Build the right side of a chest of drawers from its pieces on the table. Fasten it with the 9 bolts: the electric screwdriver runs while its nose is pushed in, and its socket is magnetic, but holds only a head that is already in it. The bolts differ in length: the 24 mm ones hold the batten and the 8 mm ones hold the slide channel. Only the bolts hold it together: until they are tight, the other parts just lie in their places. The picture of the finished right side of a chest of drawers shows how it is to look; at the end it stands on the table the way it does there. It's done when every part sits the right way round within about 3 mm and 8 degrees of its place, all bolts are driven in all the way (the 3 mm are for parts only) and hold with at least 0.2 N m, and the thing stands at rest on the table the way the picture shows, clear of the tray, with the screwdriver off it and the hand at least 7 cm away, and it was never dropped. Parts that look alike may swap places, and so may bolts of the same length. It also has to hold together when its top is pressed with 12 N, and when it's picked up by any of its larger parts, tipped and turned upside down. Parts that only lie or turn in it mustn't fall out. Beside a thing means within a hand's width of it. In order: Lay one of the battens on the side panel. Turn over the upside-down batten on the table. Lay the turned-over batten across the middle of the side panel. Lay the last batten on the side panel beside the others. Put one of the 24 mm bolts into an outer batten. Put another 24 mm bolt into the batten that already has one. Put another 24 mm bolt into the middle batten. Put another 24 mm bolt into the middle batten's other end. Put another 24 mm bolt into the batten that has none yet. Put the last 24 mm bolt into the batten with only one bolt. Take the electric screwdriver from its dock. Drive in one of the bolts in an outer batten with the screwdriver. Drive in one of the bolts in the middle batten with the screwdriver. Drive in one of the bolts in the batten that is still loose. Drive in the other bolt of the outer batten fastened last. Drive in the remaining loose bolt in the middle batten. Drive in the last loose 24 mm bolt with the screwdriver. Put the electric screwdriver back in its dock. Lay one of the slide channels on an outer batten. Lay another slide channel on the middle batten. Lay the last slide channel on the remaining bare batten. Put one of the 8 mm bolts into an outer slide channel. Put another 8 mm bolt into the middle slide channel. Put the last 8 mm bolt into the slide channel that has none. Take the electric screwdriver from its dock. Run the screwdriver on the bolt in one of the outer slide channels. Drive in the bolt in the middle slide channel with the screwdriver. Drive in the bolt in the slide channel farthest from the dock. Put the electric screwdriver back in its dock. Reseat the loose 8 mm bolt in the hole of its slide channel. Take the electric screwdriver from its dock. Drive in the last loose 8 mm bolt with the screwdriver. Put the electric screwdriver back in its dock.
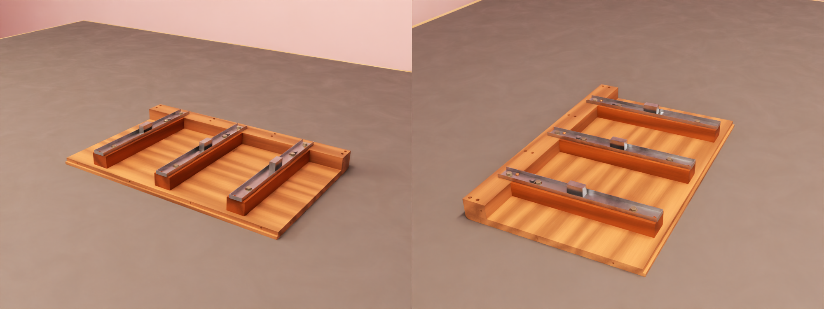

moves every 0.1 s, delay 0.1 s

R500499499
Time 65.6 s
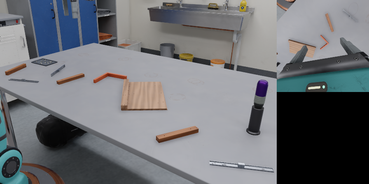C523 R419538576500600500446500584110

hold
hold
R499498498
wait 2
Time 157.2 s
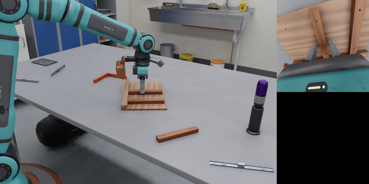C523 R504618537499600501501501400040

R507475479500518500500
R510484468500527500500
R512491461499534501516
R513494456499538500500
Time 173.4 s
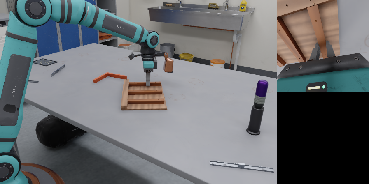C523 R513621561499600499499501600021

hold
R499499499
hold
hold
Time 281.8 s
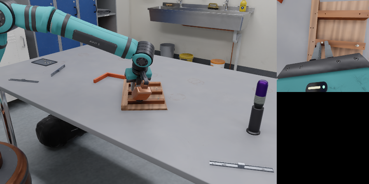C523 R495616535483586549595502530013

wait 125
R499498500
R499492500
R499484500
R499477501
R499474501
R499478501
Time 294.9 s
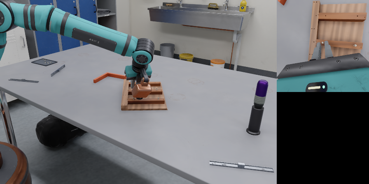C523 R495613535483586549595502530013

R498484500
R498491500
hold
hold
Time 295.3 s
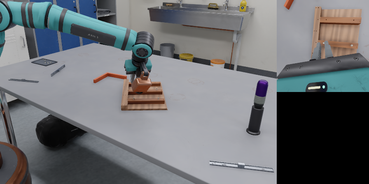C523 R495607535483586549595502530013

hold
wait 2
B499501500
B497510500
B492524500
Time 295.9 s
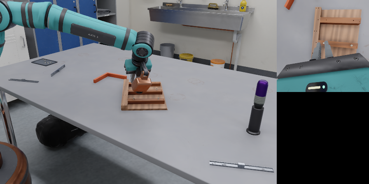C523 R495606535483586549595502530013

B486539500
B482548500
B481552500
B482549500
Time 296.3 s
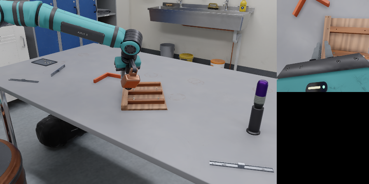C523 R481606546483586549595502530013

B485540500
B490526500
hold
hold
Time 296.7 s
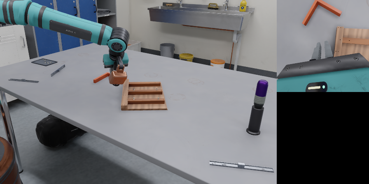C523 R469606555483586549596502530013

hold
hold
hold
hold
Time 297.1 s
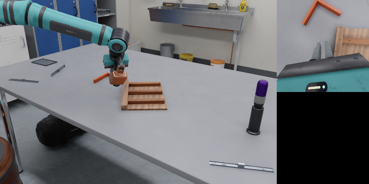C523 R469606555483586549595502530013

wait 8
R499498500
R499494500
R499488501
R497478501
R494470504499500499500
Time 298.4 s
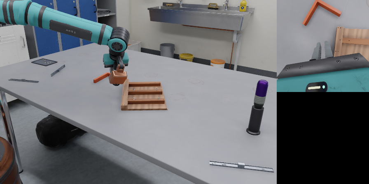C523 R469605555483586549595502530013

R485472511496500499500
R476480521493500498500
R465492531490500497500
R458500537488500496500
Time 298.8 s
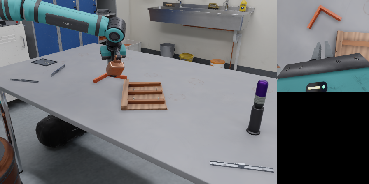C523 R465597558484588545596502529013

R454504539487500496500
R453505540486500496503
R453504541486500496500
R453503542486500496496
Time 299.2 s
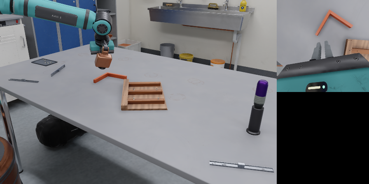C523 R453597569487593534596502529013

R453503543486500496500
R453504543486500496500
R452505544487500496500
R452505544487500496500
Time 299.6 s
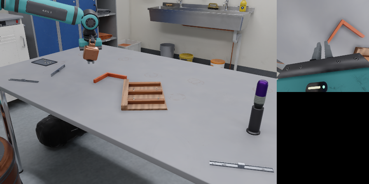C523 R435599586493599515596503528012

R452505543487500496500
R453505542486500496500
R452505541487500496500
R452504541487500496500
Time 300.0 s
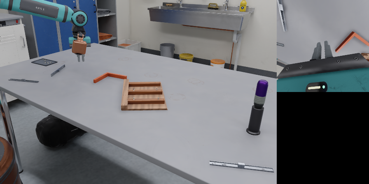C523 R419601601498600498596502528012

R451504542487500496500
R452505542486500496500
R452505542487500496500
R453505541487500496500
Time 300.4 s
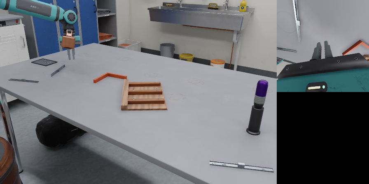C523 R402603616503598482596502527012

R453505541487500496500
R453506542487500497500
R453506543487501497500
R454506543487501497500
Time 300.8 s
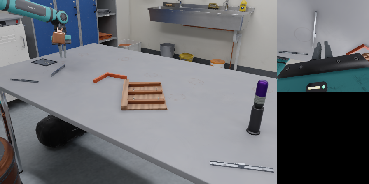C523 R386605631508594466596501527012

R454506542487500496500
R455506542487500496500
R454505542487500496500
R453505542486500496500
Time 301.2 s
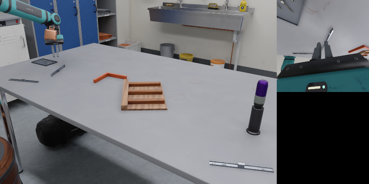C523 R370607647513586451597500526012

R452504541486500497500
R453504539487500497500
R459505534489501497500
R467506528491501497500
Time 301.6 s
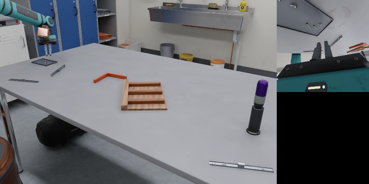C523 R354609662517576438597500526012

R479511517494501499500
R490514508497500500500
R497514501
R499510499500500500500
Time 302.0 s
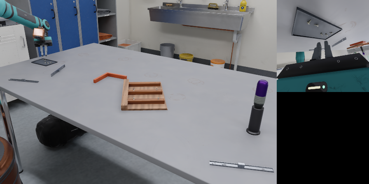C523 R345613670518570431597500525012

R499505499
hold
hold
R500499499
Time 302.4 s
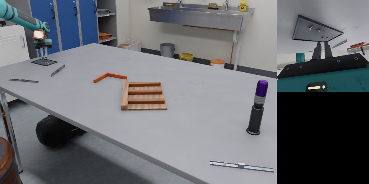C523 R345616670518570431597500525012

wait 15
R500500498
R501502496
R502504495
R502504494
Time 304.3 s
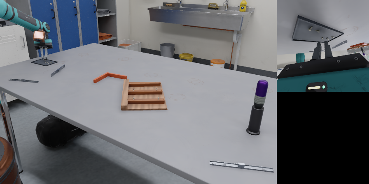C523 R345617670518570431597500525012

R502504495
R501504495
R501504495
R501504495
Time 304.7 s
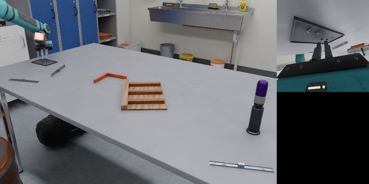C523 R346619668518570431597500525012

R501505495
R501505496
R500504497
R500503498
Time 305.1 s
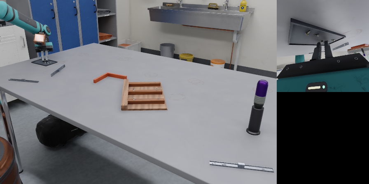C523 R346621667518570431597500525012

R499502499
hold
R499500499500501500488
hold
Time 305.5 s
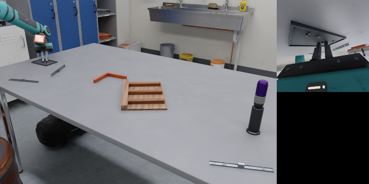C523 R346622667518570431597500525012

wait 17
R500499499
R500495499
R502488498501499501500
R505478496500497502500
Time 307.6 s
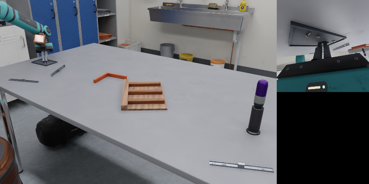C523 R346622667518570430597500525006

R513473491499494505500
R526477484498489509500
R540485477497484514500
R550492472497480517500
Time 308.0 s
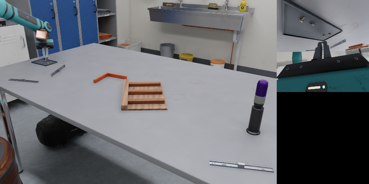C523 R350614664518570431595505531006

R554494470496478519500
R556495469496477519500
R557495468496476519500
R558495466496476519500
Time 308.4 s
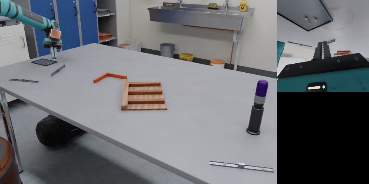C523 R365612656519571432583525549006

R558495465495476519500
R558496465495476518500
R558498467495476518500
R558498467495476518500
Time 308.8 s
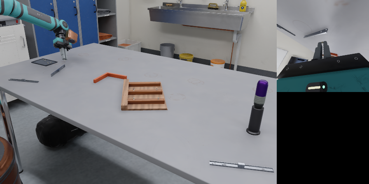C523 R388611643521573434554547569006

R558498467495476518500
R557497467495475518500
R555497468495475518500
R554496469495475518500
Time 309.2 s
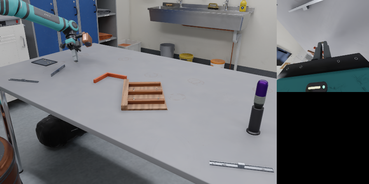C523 R408611632522574436521561577006

R553497470494475517500
R555496468494475517500
R556497467494475517500
R558496467494476517500
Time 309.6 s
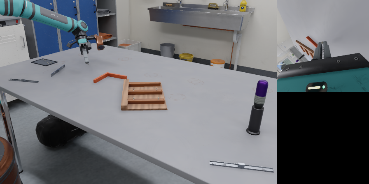C523 R427610621525574438484566573006

R557496467493475517500
R556496468493475517500
R554496468493475517500
R554496468493475516500
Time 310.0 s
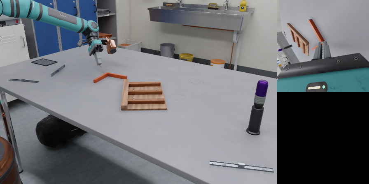C523 R447609610526575440450564558006

R555496468493475516500
R555496468493475516500
R554498468492475516500
R553497467492475515500
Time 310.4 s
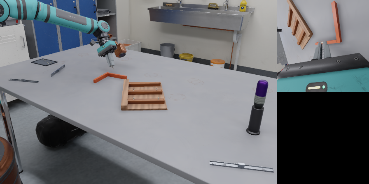C523 R466609599528576442423555534006

R552497466492474515500
R551496465492474515500
R551496466492474515500
R552496467492475515500
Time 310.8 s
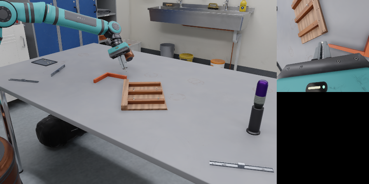C523 R484608587531576444408540503006

R552495468491475515500
R553495467491475515500
R552495468491475514500
R547497471492477513500
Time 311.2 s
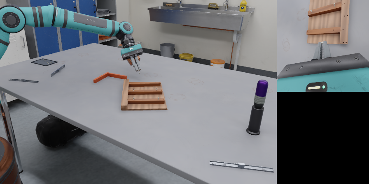C523 R503607576533577446406520471006

R538502476493482510500
R524508485495488506500
R512512492497494503500
R504511498
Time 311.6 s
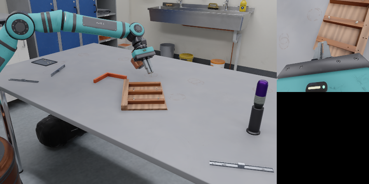C523 R517608567535578448414504449006

R501508500500499500500
hold
R499500500
hold
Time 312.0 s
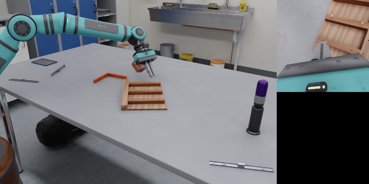C523 R518612566536577448415503447006

hold
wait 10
R500499499
R501499497
R503500495
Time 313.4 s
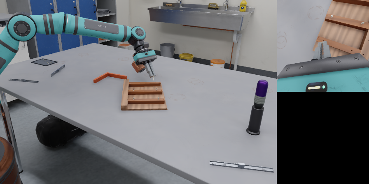C523 R519612566536577448415503447006

R503499495
R503500495
R503500495
R503501495
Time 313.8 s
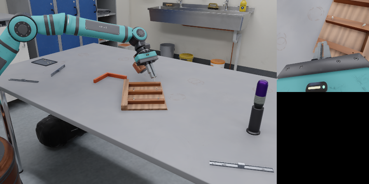C523 R520613564536578448415503447006

R502501497
R500501499
R499501500
hold
